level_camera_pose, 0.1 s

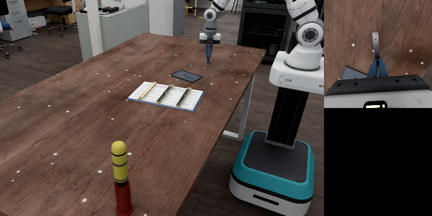R 262 520 1469, 1 100 0, 99 -1 -13, 7. Base. Camera 603, 0 51 86, 100 0 0
R565630617501600500599499487007 B500500500

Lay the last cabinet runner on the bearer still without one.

R556630608501600500599500487000
